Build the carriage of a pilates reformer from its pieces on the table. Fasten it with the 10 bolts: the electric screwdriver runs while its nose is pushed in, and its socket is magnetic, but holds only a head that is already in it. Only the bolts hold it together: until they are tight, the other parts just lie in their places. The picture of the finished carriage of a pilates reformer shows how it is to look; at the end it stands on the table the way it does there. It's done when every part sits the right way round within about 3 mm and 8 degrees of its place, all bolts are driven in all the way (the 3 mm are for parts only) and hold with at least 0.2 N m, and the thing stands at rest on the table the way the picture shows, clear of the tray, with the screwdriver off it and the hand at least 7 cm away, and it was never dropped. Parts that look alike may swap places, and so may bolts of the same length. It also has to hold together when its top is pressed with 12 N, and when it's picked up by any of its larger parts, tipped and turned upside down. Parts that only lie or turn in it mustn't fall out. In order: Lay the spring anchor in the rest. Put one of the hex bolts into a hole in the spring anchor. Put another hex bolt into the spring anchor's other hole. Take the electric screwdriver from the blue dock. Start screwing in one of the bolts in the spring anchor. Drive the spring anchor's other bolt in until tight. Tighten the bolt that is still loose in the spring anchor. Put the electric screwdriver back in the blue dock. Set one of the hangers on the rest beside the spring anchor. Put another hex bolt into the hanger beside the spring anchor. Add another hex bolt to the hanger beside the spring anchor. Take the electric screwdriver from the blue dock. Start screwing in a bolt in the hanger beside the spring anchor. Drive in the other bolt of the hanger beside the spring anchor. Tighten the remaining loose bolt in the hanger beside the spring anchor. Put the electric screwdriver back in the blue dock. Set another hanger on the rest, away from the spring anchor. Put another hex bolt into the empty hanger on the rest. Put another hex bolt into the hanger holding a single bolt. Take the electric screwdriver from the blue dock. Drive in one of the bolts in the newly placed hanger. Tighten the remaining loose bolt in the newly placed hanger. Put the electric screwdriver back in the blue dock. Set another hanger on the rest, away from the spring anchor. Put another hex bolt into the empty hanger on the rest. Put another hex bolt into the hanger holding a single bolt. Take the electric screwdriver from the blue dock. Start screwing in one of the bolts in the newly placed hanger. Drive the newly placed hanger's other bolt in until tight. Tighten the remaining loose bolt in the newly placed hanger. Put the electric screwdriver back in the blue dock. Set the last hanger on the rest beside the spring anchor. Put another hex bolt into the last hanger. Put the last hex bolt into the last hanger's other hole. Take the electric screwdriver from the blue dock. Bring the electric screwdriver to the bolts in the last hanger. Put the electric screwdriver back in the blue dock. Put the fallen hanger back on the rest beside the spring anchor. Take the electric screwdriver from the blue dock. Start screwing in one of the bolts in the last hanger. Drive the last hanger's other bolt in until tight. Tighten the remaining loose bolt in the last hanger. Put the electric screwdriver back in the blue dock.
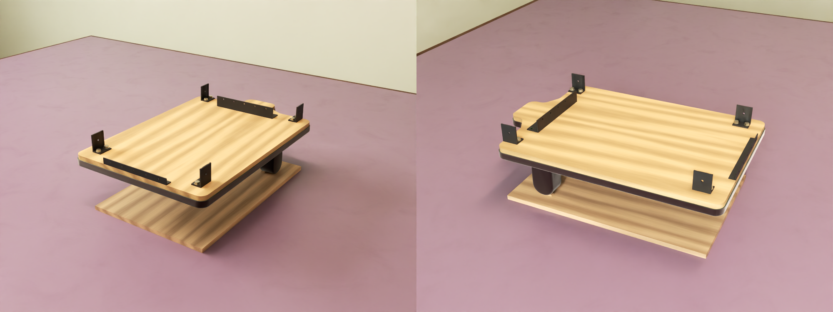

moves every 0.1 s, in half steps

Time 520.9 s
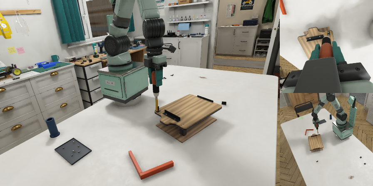C525 R511572429500600500443500582034e495453482

R501500510
R502502516
R502502516
R503504512
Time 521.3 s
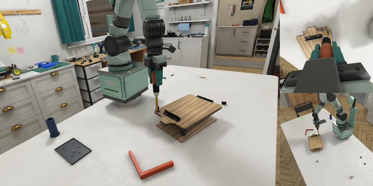C525 R511573432500600500443500582034e494453483

R501504506
R500504502
R500502500
R500502500
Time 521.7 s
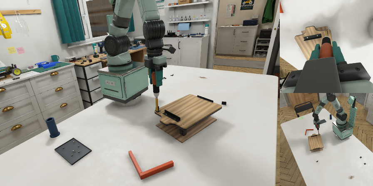C525 R511574432500600500443500582034e495453483

R500504500
R500508500
R500508500
R500508500
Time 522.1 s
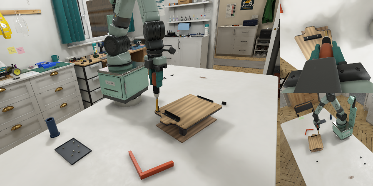C525 R511574432500600500443500582034e495453482

hold
hold
R500500502
R500498500
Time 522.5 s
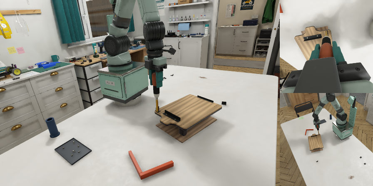C525 R511575432500600500443500582034e496453482

R500498500
hold
hold
hold
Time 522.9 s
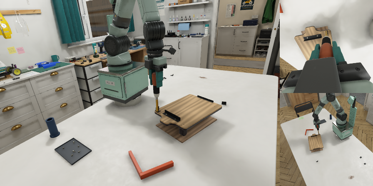C525 R511575432500600500443500582034e495453482

hold
hold
hold
hold
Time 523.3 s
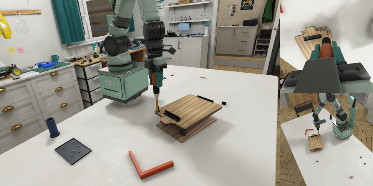C525 R511574432500600500443500582034e495453482

hold
R500500500
R500506500
R498512500
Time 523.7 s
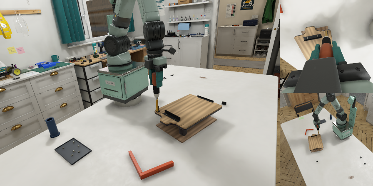C525 R511575432500600500443500582034e496453482

hold
hold
hold
hold
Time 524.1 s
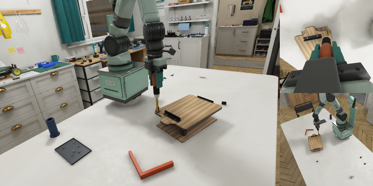C525 R511575432500600500443500582034e496454481

hold
hold
R498496500
R498490500
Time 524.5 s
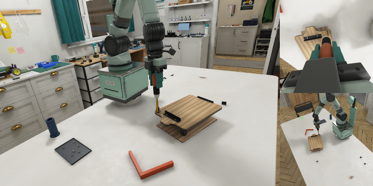C525 R511575432500600500443500582034e496453481

hold
hold
hold
hold
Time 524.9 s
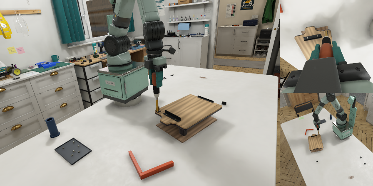C525 R511574432501600500443500582034e495453482

hold
hold
hold
hold
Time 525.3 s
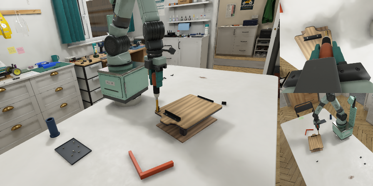C525 R511575432501600500443500582034e495453482

hold
hold
hold
hold
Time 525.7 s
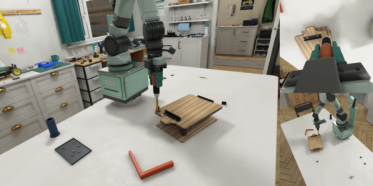C525 R511574432501600500443500582034e495453482

hold
hold
hold
hold
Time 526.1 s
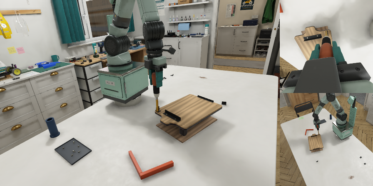C525 R511574432501600500443500582034e495453482

hold
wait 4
R500502500
R502508500
R502512500
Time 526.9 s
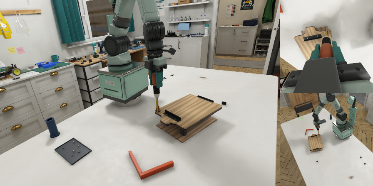C525 R512575432500600500443500582034e496453482

hold
hold
R500506502
hold
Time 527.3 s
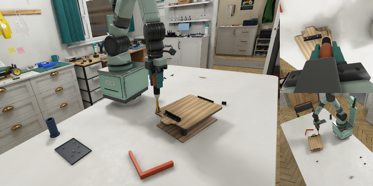C525 R512576432500600500443500582034e496454481

hold
R500502500
R498496500
R498492500
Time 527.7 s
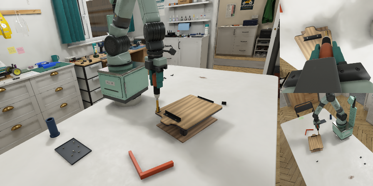C525 R512575432500600500443500582034e496454481

R500492500
R500494500
hold
hold
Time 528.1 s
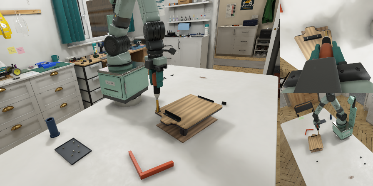C525 R512575432500600500443500582034e496453482

hold
hold
hold
hold
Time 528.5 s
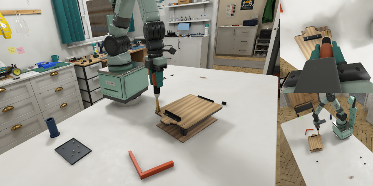C525 R512575432500600500443500582034e496453482

hold
hold
hold
R500498500500500502500
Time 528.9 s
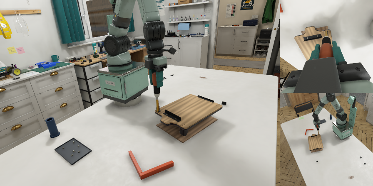C525 R512575432500600500443500582034e495453482

hold
hold
hold
hold
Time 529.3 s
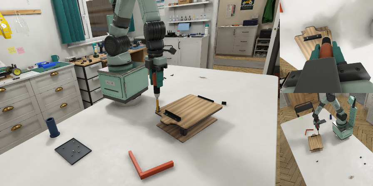C525 R512575432500600500443500582034e496453482

hold
hold
hold
hold
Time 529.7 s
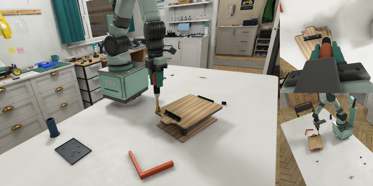C525 R512575432500600500443500582034e496453482

R498500500
R500506500
R500512500
R500512500
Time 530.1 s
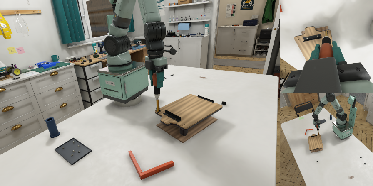C525 R512575432500600500443500582034e496454482

hold
hold
hold
R500508502
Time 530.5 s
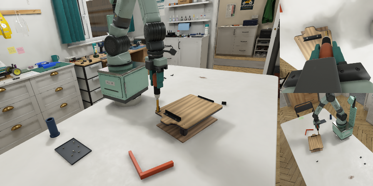C525 R512576432500600500443500582034e496454481

hold
R498500500
R498492500
R498494500
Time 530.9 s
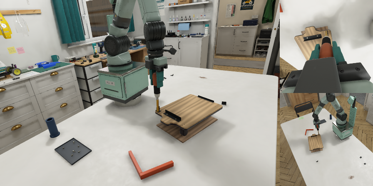C525 R512575432500600500443500582034e496453482

hold
hold
hold
hold
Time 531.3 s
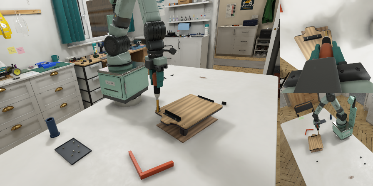C525 R512575432500600500443500582034e496453482

hold
hold
hold
hold
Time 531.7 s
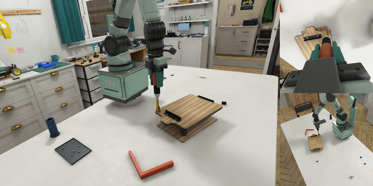C525 R512575432500600500443500582034e496453482

hold
hold
hold
hold
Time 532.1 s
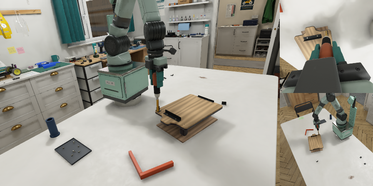C525 R512575432500600500443500582034e496453482

hold
hold
hold
hold
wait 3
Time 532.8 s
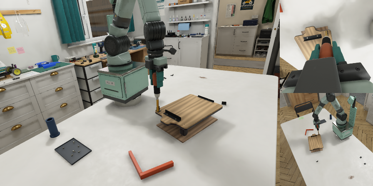C525 R512575432500600500443500582034e496453482

hold
R500504500
R500510500
R500512500
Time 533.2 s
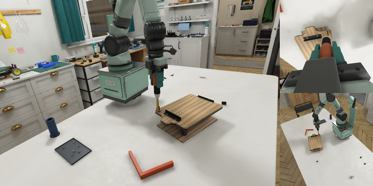C525 R512575432500600500443500582034e496454481

R500510500
hold
hold
hold
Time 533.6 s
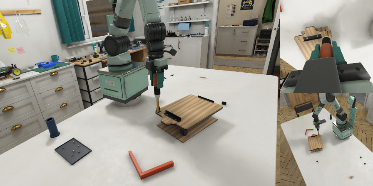C525 R512576432500600500443500582034e497454481

R498506502
R498500502
R498492500
R498492500
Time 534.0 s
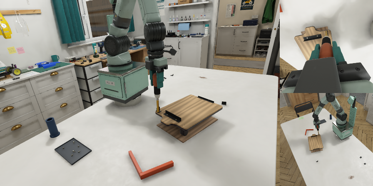C525 R512576432500600500443500582034e496454482

hold
hold
R500496500
hold
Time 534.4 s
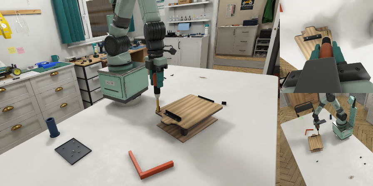C525 R512575432500600500443500582034e496453482

hold
hold
hold
hold
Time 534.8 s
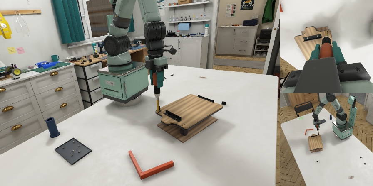C525 R512575432500600500443500582034e496453482

hold
hold
hold
hold
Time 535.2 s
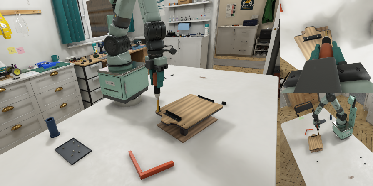C525 R512575432500600500443500582034e496453482

hold
hold
hold
hold
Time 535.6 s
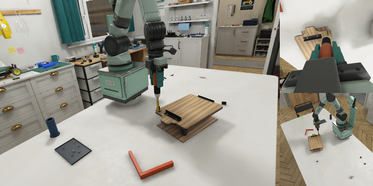C525 R512575432500600500443500582034e496453482

hold
hold
hold
hold
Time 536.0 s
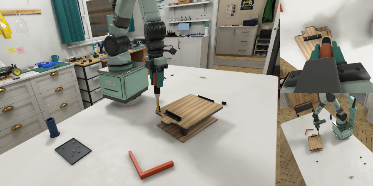C525 R512575432500600500443500582034e496453482

R498500500
R500508500
R500512500
R500512500
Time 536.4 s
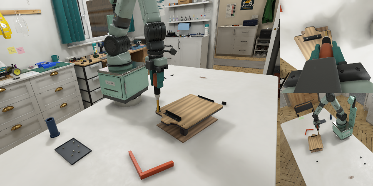C525 R512576432500600500443500582034e497454481

hold
hold
hold
R500508500
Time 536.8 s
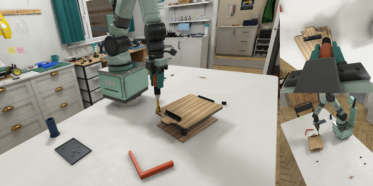C525 R512576432500600500443500582034e497454481

R500506500
R500498500
R498492500
hold
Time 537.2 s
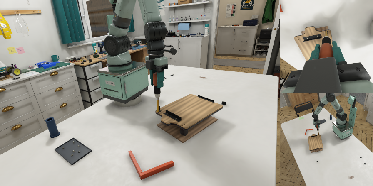C525 R512575432500600500443500582034e496454482

R500498500
hold
hold
hold
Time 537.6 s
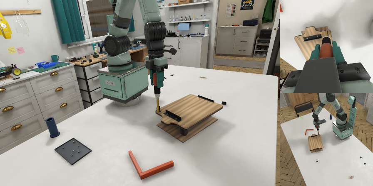C525 R512575432500600500443500582034e496454482

hold
hold
hold
hold
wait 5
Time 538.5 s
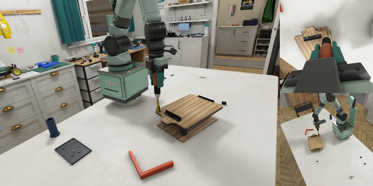C525 R512575432500600500443500582034e496454482

hold
hold
hold
hold
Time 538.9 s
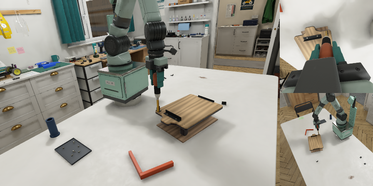C525 R512575432500600500443500582034e496454482

hold
hold
hold
R500502500
R500508500
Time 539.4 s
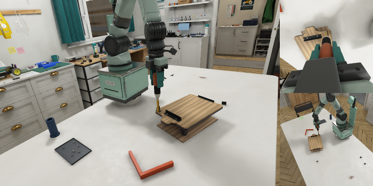C525 R512575432500600500443500582034e496454482

R500512500
R498512502
hold
hold
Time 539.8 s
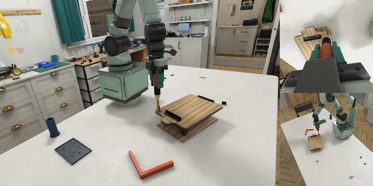C525 R512576432500600500443500582034e497454481

R500504500
R500496500
R500494500
hold
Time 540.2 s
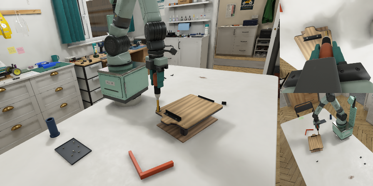C525 R513575432500600500443500582034e497454482

R498498500
hold
hold
hold
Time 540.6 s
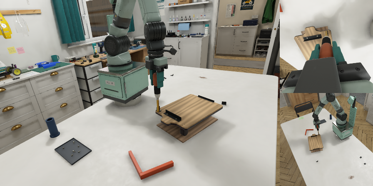C525 R512575432500600500443500582034e496454482

hold
hold
hold
hold
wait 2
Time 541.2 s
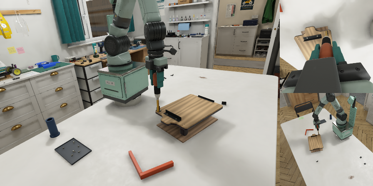C525 R512575432500600500443500582034e496454482

hold
hold
hold
hold
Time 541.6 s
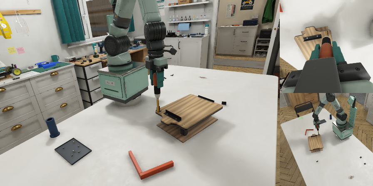C525 R512575432500600500443500582034e496454482

hold
hold
hold
hold
hold
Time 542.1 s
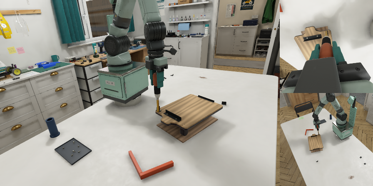C525 R512575432500600500443500582034e496454482

R500500500
R500508500
R500512500
hold
